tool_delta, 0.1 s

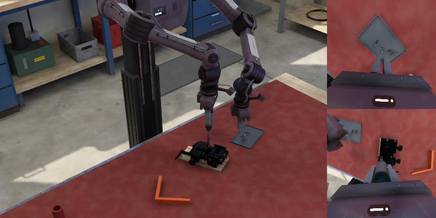R 129 1068 1508, 0 100 0, -31 0 -95, 34. L 277 1209 1624, 0 100 0, 12 0 -99, 7. Base. Camera 1263, -3 56 83, 100 5 0

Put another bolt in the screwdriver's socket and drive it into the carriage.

R499500505500500500466 L500500500500500500501 B500500500
